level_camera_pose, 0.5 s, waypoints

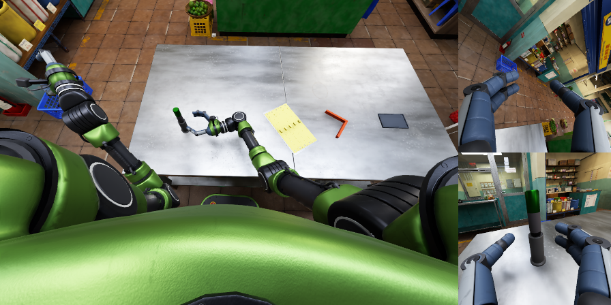R -183 694 436, -95 1 31, 31 -1 95, 65, tips 0 -42 146, 12 41 147, -12 41 146. L -570 372 414, -83 17 52, 24 -75 62, 49, tips 0 34 145, 12 -33 146, -12 -33 146. Base. Camera 1577, 0 93 36, 100 0 0
R454673359405501531531499595065t500500500i500500500m500500500 L357593354417517552524425562049t500500500i500500500m500500500 B500500500

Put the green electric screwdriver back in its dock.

R459672361406502535535494593066 L359595357419520555524426563081t500518500i500482500m500482500
